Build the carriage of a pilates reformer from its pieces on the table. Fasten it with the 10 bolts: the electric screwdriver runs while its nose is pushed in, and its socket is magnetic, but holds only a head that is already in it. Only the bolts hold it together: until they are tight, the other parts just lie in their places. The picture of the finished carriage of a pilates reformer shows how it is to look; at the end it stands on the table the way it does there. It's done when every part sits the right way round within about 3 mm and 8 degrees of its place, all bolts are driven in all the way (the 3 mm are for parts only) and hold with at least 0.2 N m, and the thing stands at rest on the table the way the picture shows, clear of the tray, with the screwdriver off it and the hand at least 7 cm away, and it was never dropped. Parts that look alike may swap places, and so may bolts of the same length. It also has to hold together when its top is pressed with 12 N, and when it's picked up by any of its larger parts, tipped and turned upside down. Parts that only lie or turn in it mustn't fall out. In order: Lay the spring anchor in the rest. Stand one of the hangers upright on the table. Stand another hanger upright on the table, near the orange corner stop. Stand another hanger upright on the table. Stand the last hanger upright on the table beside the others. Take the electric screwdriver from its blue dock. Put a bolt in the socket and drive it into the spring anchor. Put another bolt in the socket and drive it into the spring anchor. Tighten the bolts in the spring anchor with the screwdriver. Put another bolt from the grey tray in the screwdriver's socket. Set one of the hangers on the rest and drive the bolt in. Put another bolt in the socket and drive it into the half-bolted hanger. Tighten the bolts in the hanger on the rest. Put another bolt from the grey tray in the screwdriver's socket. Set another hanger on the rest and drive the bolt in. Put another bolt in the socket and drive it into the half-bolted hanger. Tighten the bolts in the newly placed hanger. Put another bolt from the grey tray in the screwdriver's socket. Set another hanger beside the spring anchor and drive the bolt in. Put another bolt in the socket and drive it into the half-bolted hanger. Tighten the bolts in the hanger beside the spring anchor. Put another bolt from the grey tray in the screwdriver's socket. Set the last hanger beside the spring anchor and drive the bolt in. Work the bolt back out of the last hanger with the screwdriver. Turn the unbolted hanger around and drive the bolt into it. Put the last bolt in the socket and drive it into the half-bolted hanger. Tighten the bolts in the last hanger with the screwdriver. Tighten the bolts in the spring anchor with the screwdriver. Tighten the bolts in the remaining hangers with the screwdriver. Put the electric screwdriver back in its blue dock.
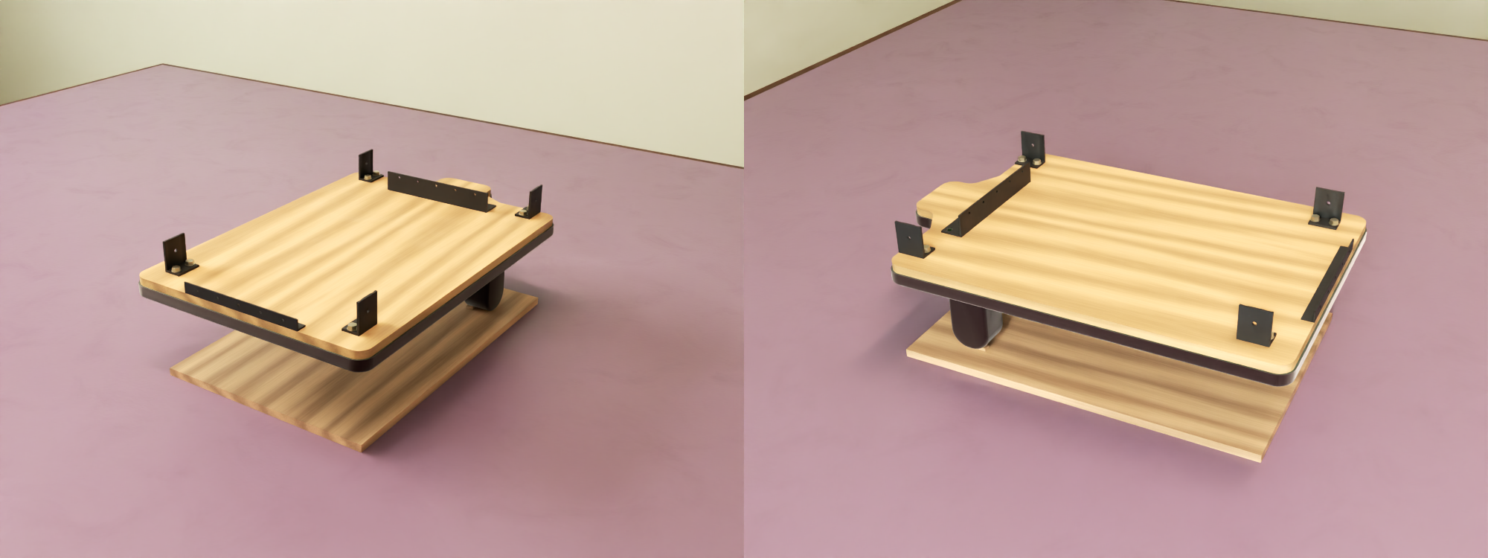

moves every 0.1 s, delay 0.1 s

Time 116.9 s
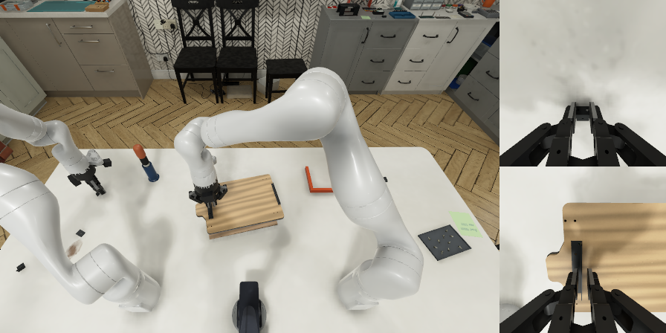C550 R468676353500600499597500523013e528554327 L344700384500600500570500429019e361560334

R508474512497501511500 L505473499497495499500
R510480515496500516500e547482515 L512472499494489497500
R511486517496500519500 L523477499490482494500
R511487517496500519500 L530485496487477492500
R510488516496500518500 L535492495485474491500
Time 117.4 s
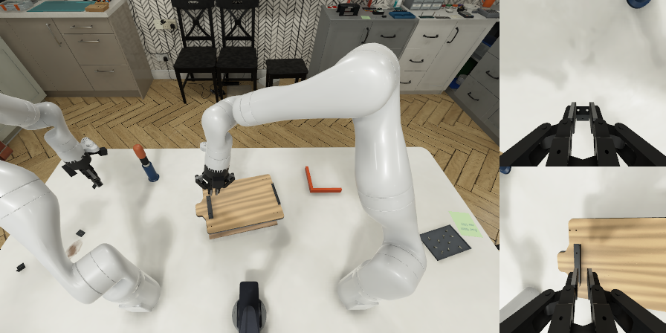C550 R472665359477597495595523522013e547545331 L349686383504600494581493441019e367555332

R509489516497501517500 L536494496485473492500
R509490514497501516500 L535493496485473492500
R508490513497500516500 L535492497485473491500
R508491513496500516500 L535492497485472491500
R508491513496500516500 L535493498485472491500
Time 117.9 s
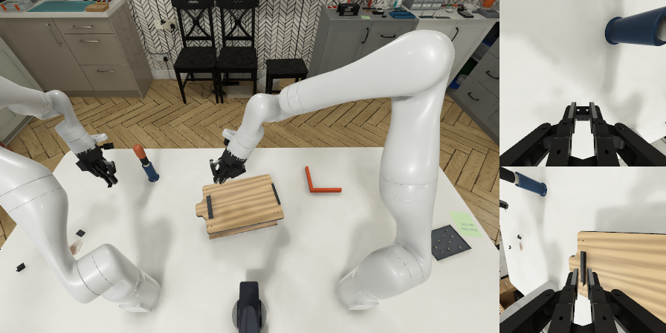C550 R476659367450586491584551520013e569544339 L367681381527593476595470491019e370559342

R508490514497500516500 L535493498485473491500
R508489514496500517500 L535494498485473491500
R509488515495500519504 L537492499486473491500
R509486519496500521500 L538492497486473491500
R504490516496500518500 L541490496486473491500
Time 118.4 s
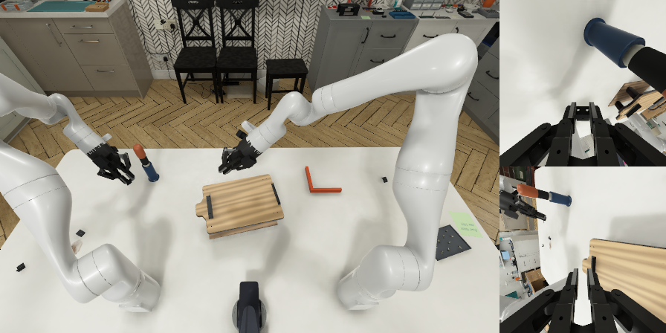C550 R480654373430570487568572517013e594553353 L384678379551581472583462541019e369564346

R495499508497500512497 L543489496487473492500
R490505501498500506500 L547488497487473492500
R493505500 L550487497487473492500
R496502500 L553487498487475492500
R496503500 L553487498489477493500
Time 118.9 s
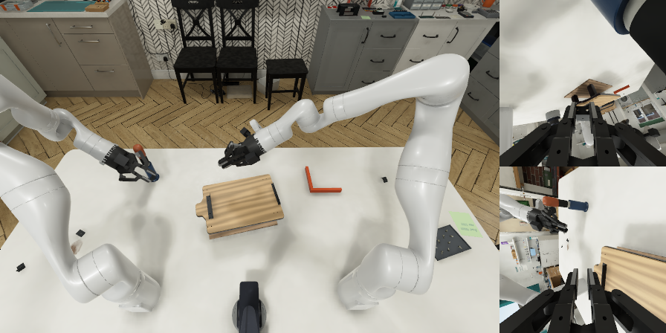C550 R480652378416552484551585513014e607567365 L411671377575564486542470586019e372559343

L553488497490480494500
R499501499 L552488496491482495500
L553488495492484495500e516484488
L552487496493484496500
L551487497493485496500
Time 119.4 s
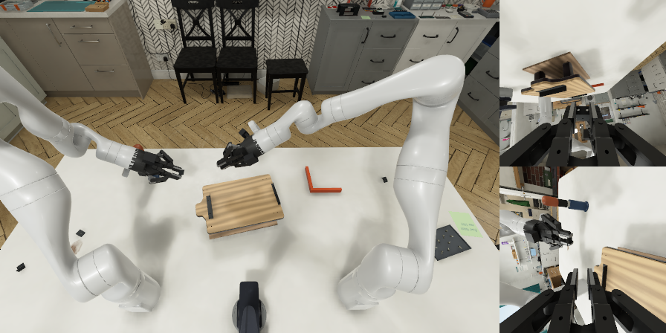C550 R478653378416552484551585513014e606568366 L439665376584554503505485599019e380551338

L549488497493486496500
L541491497495489497500
L531495497497492498500
L519499499498495499500
L510502499
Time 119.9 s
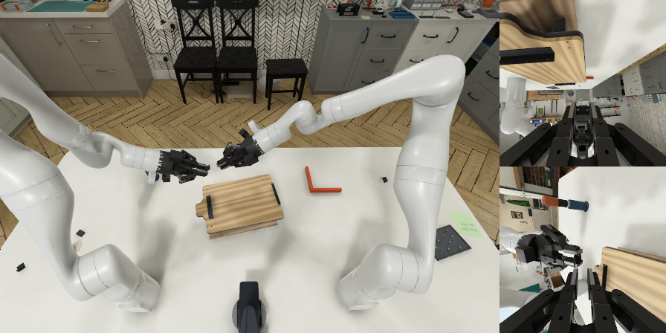C550 R479653378416552484551585513014e606568366 L462659375585550516483497598019e389545335

L505503500
L504503500
L503502500
hold
hold
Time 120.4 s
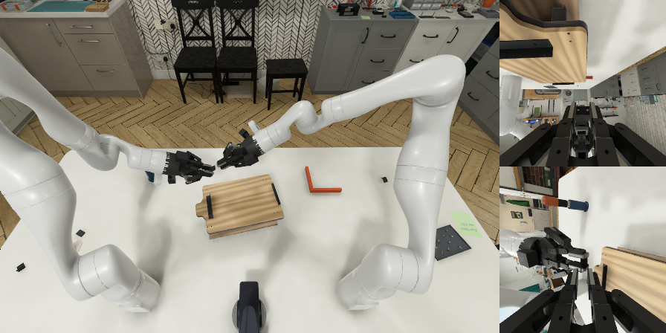C550 R479653378416552484551585513014e606568366 L466660375585550517481498598019e390546336

hold
hold
L500500500
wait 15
R499500500
R497501499501500501500
R494502498
R493503498
R494502499
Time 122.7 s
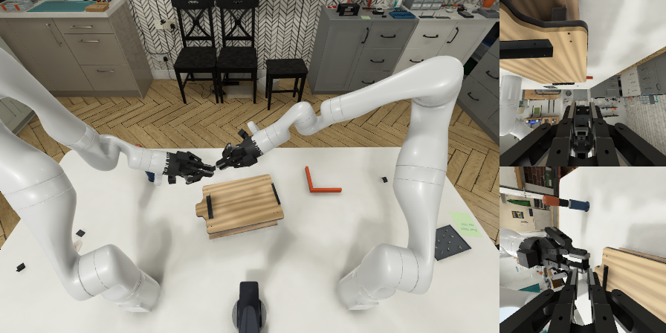C550 R477654378416552485550586514014e606569367 L466660375585550517481498598019e390546336

R496503500
R496503500
R495503499
R496502500
R498501500
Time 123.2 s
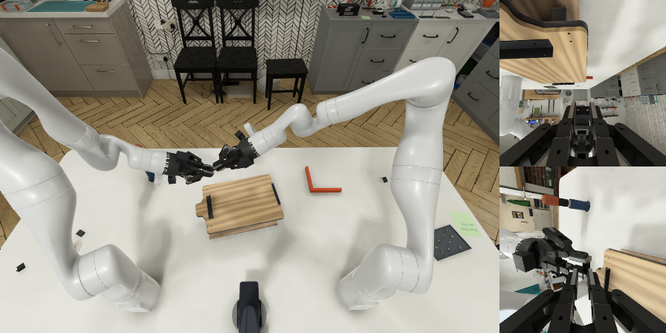C550 R474655377416552485550586514014e604571368 L466660375585550517481498598019e390546336

hold
R500500500501500500486
hold
R500500500500500500500
hold
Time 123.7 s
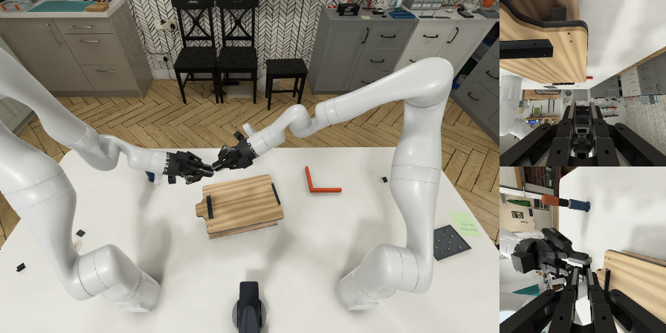C550 R474655377416552485550585514002e603571369 L466660375585550517481498598019e390546336

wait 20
L500500500500500500514
L500500500500500500513
hold
hold
hold
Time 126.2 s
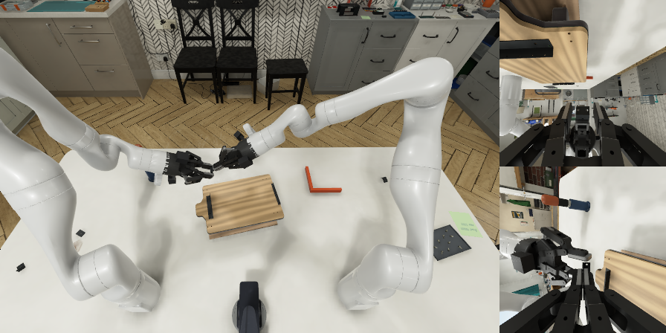C550 R474655377416552485550586514001e603571369 L466660375585550517481498598032e390546336

L493496498
L485491497
R506498502500500499500 L472490494501501502500
R513497505501500496500 L463493491501503505500
R515505512502500491500 L454500488501505509500
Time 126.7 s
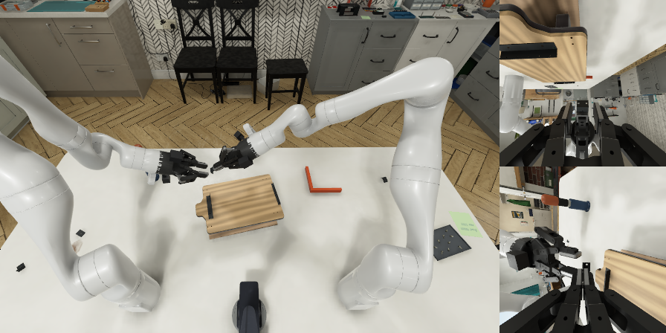C550 R475655377416552485550585514001e603570368 L460657373584551517482497598033e390543331

R511516516502499485500 L451507485501507512500
R509523519503499481500 L448511484501508513500
R509523520504500479500 L447512485501508514500
R509524520504500479500 L446512484500508514500
R510524521504500478500 L446512483500508514500
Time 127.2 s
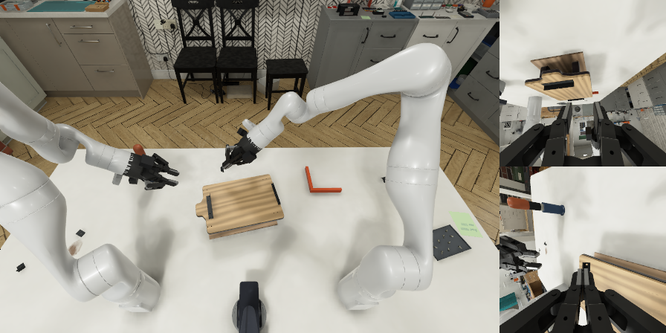C550 R481663386432573487570569518001e586558359 L433660366574567511493492599033e390539321

R512528524505500475500 L447511484501508515500
R513530528506499473500 L447510484501508515500
R515533531506499470500 L447510484501508515500
R516534532506500469500 L447511484501508515500
R512534527505500474500 L447511485501508514500
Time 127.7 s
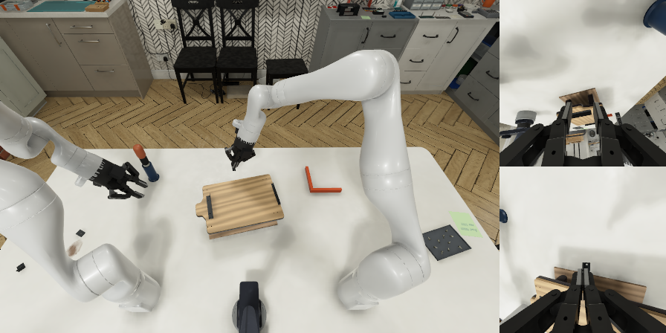C550 R488678399471595493593530522001e556559356 L405666357555583503509490599033e391537317

R508535520504500480500 L446510484501508514500e496499494
R505532511503500488500 L446511483501507515500
R501524503 L446511483501507515500
R500514501 L446511483500508515500
R500509499 L445511484501508515500
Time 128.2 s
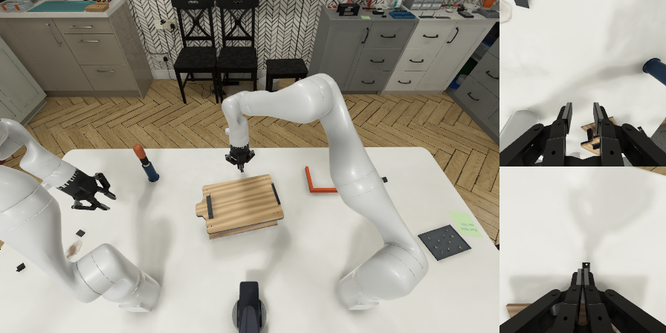C550 R492693409500600499597500523001e536573358 L377671348533594500525491597033e389537314

R500506500 L445511484501507515500
R499504500 L445510483501507515500
R499504500 L448511484501507514500
R500504499 L452514485501507513500
R500503499 L468517490501505509500
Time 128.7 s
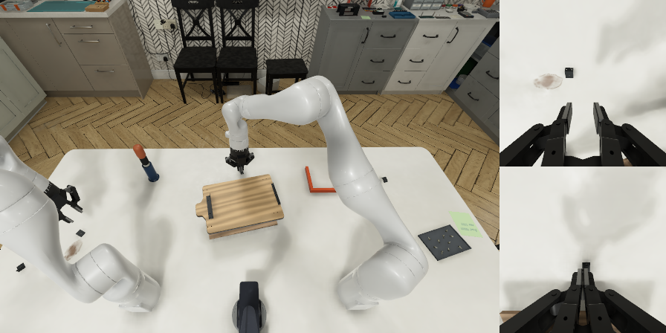C550 R492696408500600499597500523001e535575359 L348677340508600499539498592033e385538313

L486519496
L498513500500500502500
L501506500
hold
hold
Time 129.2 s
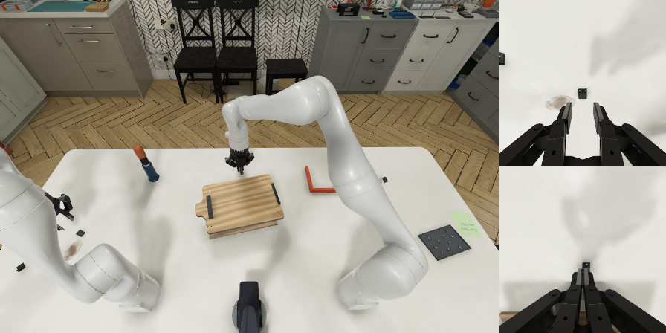C550 R492697408500600499597500523001e535574359 L340684337500600500543500590033e380540315

hold
hold
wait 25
L499507500
L499516499
L501527498500499500500
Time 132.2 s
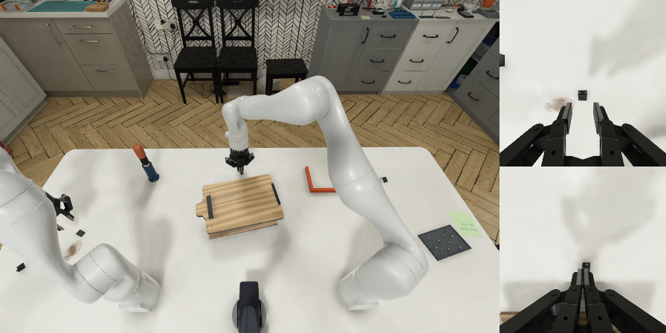C550 R492697408500600499597500523001e535574359 L339686337500600500543500590033e380541316

L501533498
L502530499
L501520500
L501511500
L500507500
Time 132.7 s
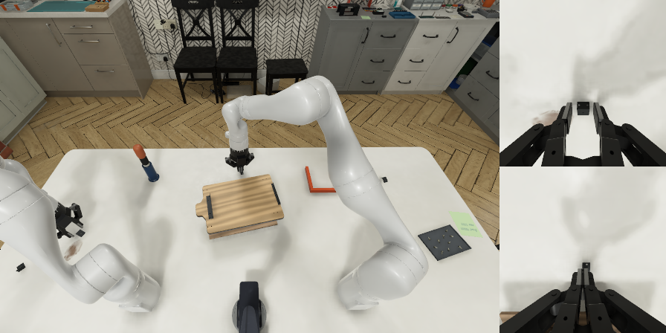C550 R492697408500600499597500523001e535574359 L340699337500600500542500591033e370548322

L500505501
L499504501
L500503500
hold
hold
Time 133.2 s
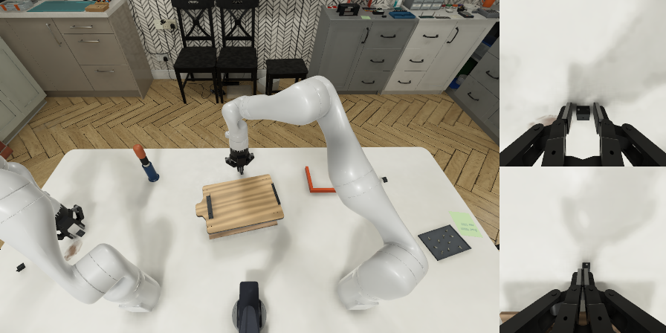C550 R492697408500600499597500523001e535574359 L340702337499600500542500591033e368549323

L500500500500500500467
hold
hold
hold
hold
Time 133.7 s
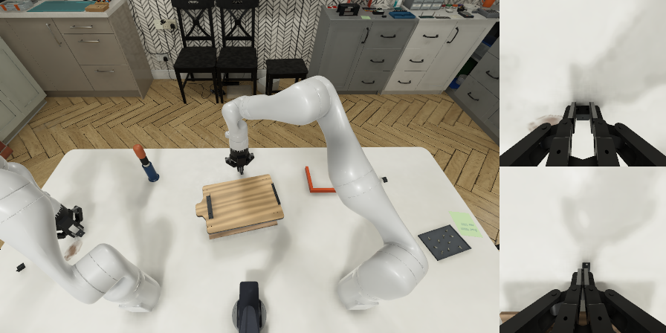C550 R492697408500600499597500523001e535574359 L340702337500600500542500591019e368549323

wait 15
R500501500
R500500500
R500499500500500500514
R500499500500500500507
hold
hold
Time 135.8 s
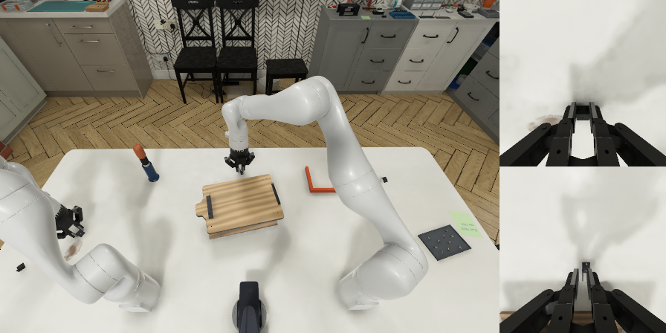C550 R492696408500600499597500523013e535575359 L340702337500600500542500591019e368549323

R500495500 L500495500
R500487499 L500487501
R499477498500500502500 L500478501
R499470494499500506500 L500473501
R499466487497500513500 L507472503499499498500
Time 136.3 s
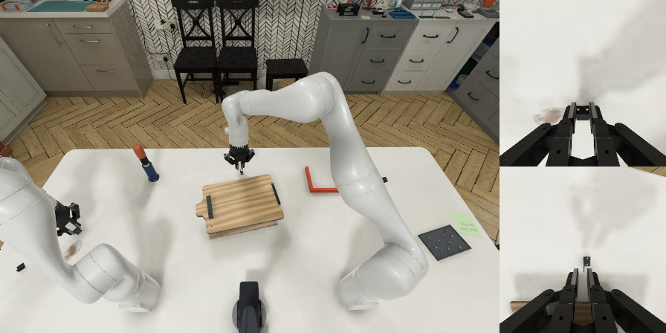C550 R491690407498600499597503523013e537572357 L340695337499600500542500591019e372546321

R494461478496500523500 L519473507499497495500
R491460472495500528500 L533478510499496492500
R490462471495500528500 L543484514499494489500
R490465474495500526500 L551489515498494486500e507497499
R491468476495501525500 L553488516499493486500
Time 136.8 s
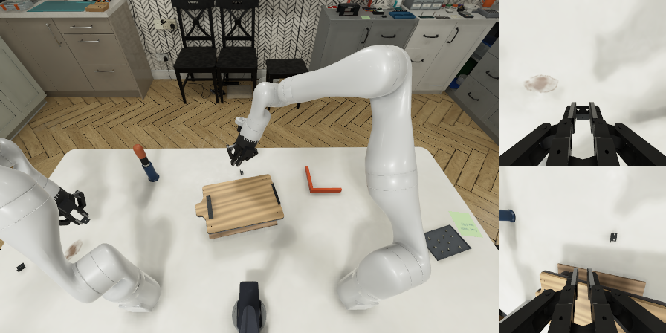C550 R488670395458590492588543521013e563555354 L355684342512599499535497594019e383540317

R493469477494501525500 L554488517499493486500
R495471478495500524500e564510513 L556489518499494485500
R495472478495500523504 L555490517499494485500
R493472478495500523500 L553489516499493486500
R490479482496500520500 L552488515499493486500
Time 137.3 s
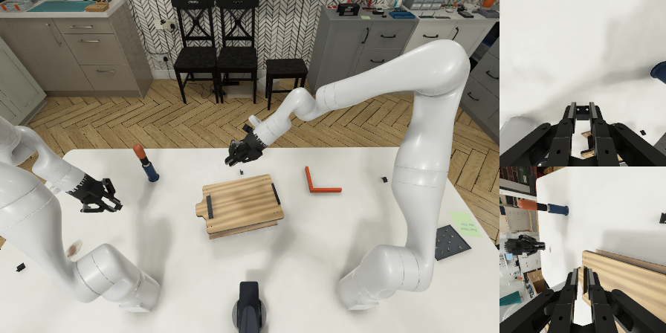C550 R485655383425565486563576516018e594556357 L384677351536593499522492597019e386539318

R487493488497500512497 L553487516499493486500
R486502492498500506500 L554487517499493486500
R491503496 L555488517499493486500
R496502499 L554488516500493486500
R497501500 L553488515500493486500
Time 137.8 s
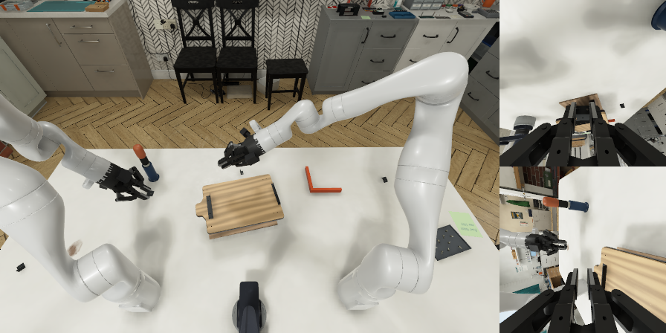C550 R479652378416552485551585513014e605566364 L413671359557582503507491599019e389539320

L552488515499493486500
L552488515499493486500
R500500500 L553488516499492486500
L552488518499492486500
L551488517499493486500e492509515
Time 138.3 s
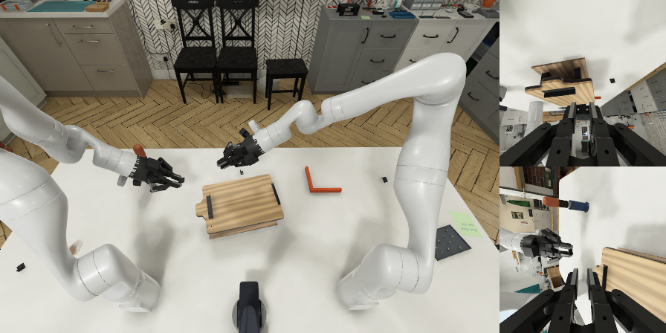C550 R479653378416552485550585513014e605566365 L441664368574566510493494600019e389541325

L551487516500493486500
L545490513500493488500
L534495510500495492500
L521499506500497496500
L511501503
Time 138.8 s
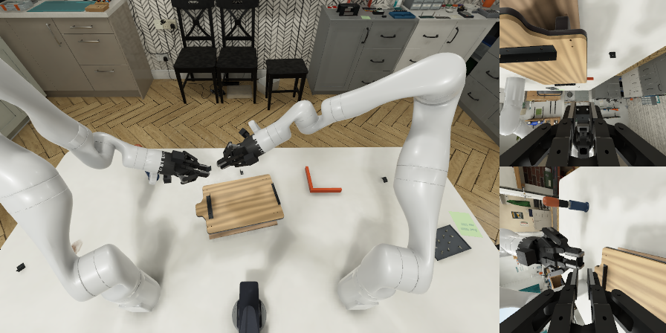C550 R479653378416552485550585513014e605566365 L464659375585551517482497598019e388545333

L505503501
L503503501
L502502501
hold
hold
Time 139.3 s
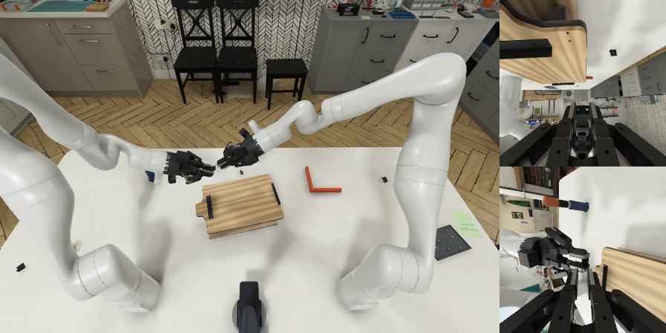C550 R479653378416552485550585513014e605566365 L466660375585550517482497598019e388546335

L500500500
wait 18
R499501500
R496502499
R493504498
R492504498
R494503498500499499500
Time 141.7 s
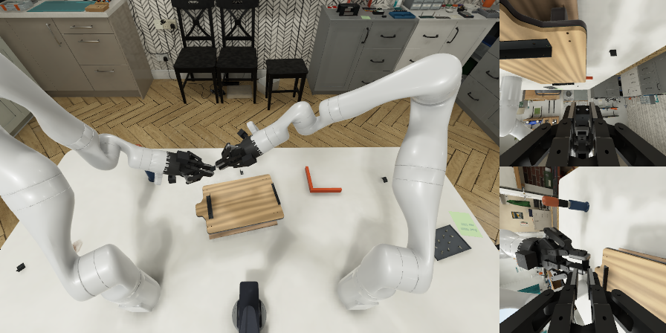C550 R477654378416552485550585513014e604567366 L466660375585551517482497598019e388546335

R495502499
R496502499
R496503499
R496502499
R497502500
